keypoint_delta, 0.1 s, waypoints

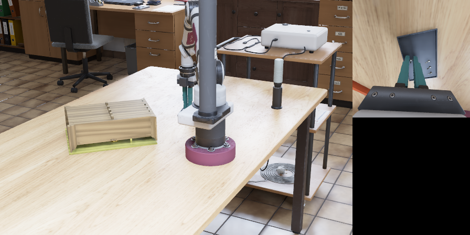R 32 742 2081, 0 100 0, 85 0 -53, 10. Camera 1517, -1 35 93, 100 2 0

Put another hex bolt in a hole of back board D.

R500500500508500495491500505
